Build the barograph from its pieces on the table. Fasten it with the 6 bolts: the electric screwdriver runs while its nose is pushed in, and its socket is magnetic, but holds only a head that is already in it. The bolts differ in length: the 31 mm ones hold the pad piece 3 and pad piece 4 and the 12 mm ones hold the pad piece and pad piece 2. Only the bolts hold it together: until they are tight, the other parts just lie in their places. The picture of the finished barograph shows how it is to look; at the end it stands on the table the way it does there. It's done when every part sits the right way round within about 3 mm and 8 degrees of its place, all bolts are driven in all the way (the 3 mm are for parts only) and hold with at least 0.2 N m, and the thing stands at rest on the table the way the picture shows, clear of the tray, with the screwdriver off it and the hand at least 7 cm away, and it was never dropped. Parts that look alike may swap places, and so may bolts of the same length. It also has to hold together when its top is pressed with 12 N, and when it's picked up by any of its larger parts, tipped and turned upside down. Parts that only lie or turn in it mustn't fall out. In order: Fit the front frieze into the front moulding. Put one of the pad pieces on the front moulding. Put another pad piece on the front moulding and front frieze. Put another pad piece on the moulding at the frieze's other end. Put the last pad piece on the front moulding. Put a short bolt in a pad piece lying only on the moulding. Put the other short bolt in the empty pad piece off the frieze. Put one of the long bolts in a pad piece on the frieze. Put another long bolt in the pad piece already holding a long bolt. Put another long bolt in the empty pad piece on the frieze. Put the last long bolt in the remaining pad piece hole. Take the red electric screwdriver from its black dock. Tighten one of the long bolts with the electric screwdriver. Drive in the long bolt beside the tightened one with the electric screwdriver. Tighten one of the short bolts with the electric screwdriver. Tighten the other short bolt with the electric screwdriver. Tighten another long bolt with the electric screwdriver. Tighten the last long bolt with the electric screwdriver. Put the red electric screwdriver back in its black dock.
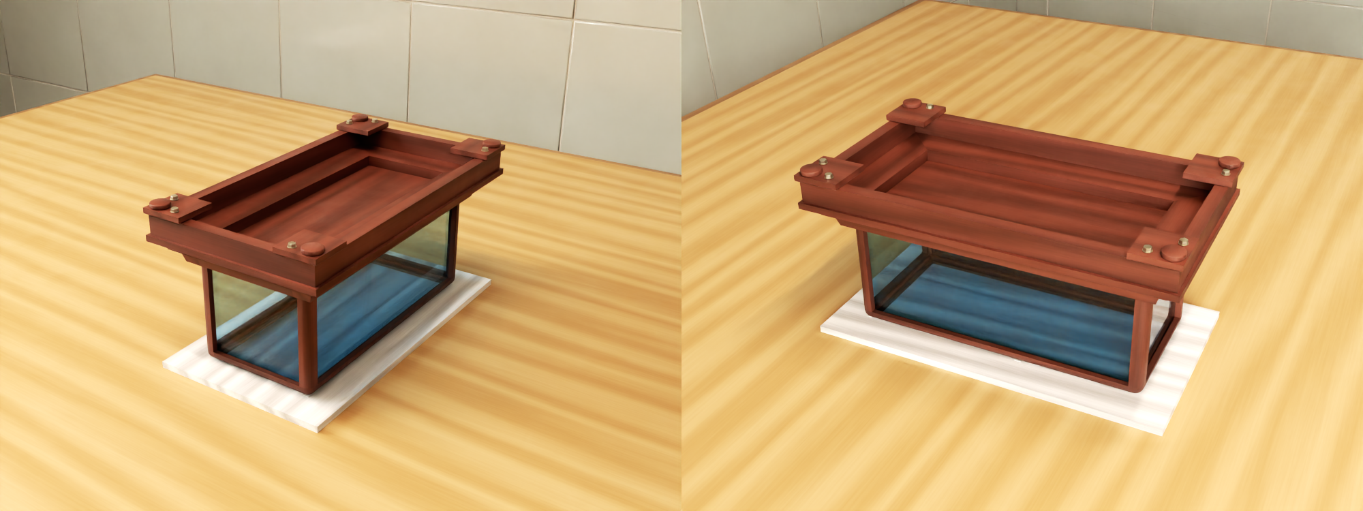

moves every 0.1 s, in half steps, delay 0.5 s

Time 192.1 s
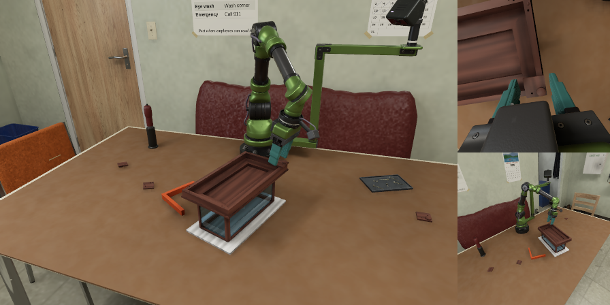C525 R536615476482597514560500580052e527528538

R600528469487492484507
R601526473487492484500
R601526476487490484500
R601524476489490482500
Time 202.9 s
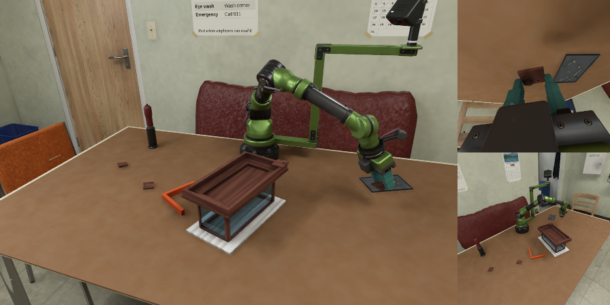C525 R609630464545588518462501592038e525555500

R437476525500462502500
R435478525500462502500
R435482523500462500500
R435484525500464500500
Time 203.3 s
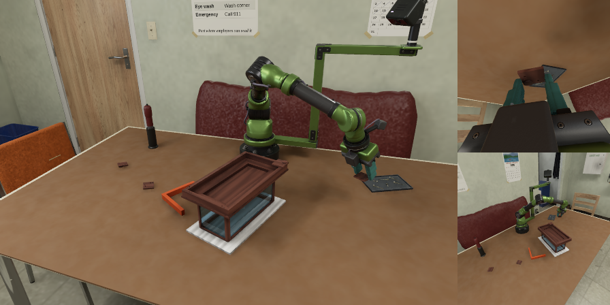C525 R596625469538588529438501578038e517553502

R437484525500464502500
R437484525502462502500e480492516
R437484523502462502500
R437484521500464502500
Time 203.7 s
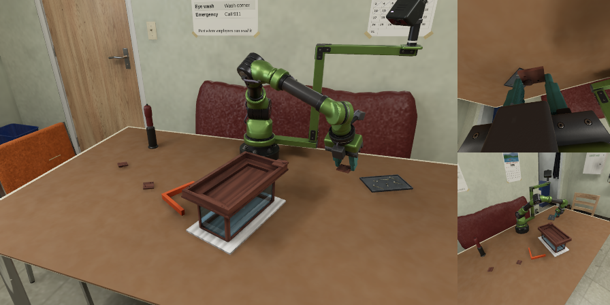C525 R582620474528588538418501557038e512549506

R434486519500464500500
R433488522500462500500
R433490522500462502500e482486525
R435492521500464502500
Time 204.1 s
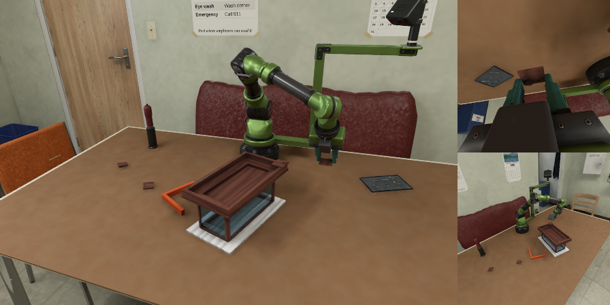C525 R568617479517588545405502532038e507546510

R436494519500464502500
R436494519500462502500
R437492521500462500500
R439490523500464500500e491480540
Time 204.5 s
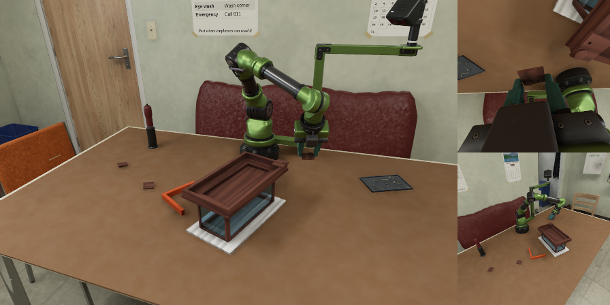C525 R551613484502588547400502501038e503543516

R439490523500464500500
R439492521500462502500
R438494519500462502500
R438494517500464500500e502480548
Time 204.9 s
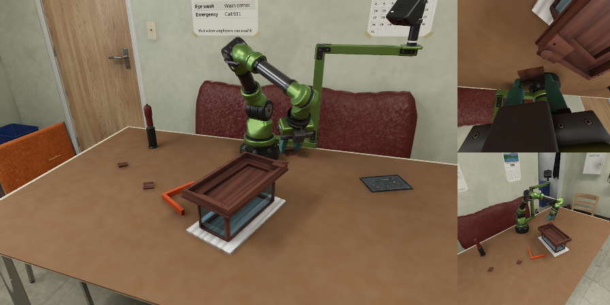C525 R537612489489588545404502473038e501538524

R438492517500464500500
R438494517500464502500
R440500516500464502500e511484551
R455514512500474500500
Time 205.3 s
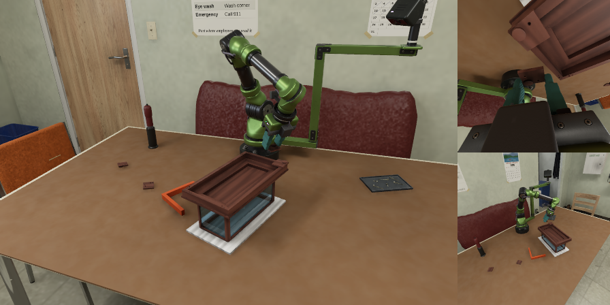C525 R525610493478589541413501450038e501533534

R475528506500486500500
R490532502500492500500
R496526501
R500516500
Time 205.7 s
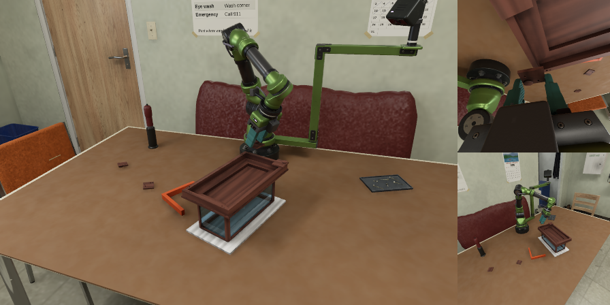C525 R511609496468589533430501428038e503529546

hold
hold
hold
hold
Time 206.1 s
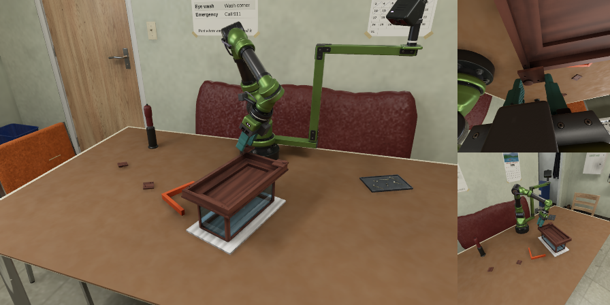C525 R506615497464589529439502421038e500530545

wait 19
R498504500498500500500
R498506500498500502500e515494504
R498506500498500502500
R498504500
hold
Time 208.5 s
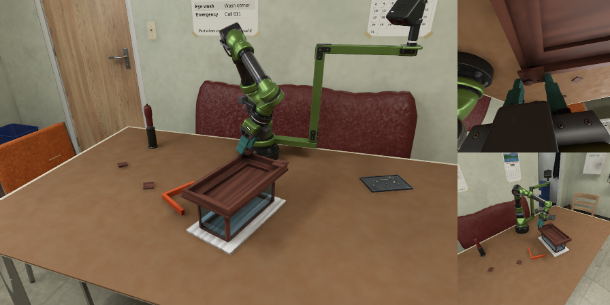C525 R506616497465589529439501421038e500530545

hold
hold
hold
R500502500e508496501
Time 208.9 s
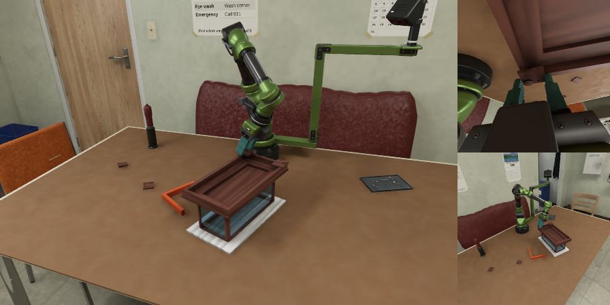C525 R506617498464589528439500421038e501530545

R500504500
R500506500e512496500
hold
R500504500
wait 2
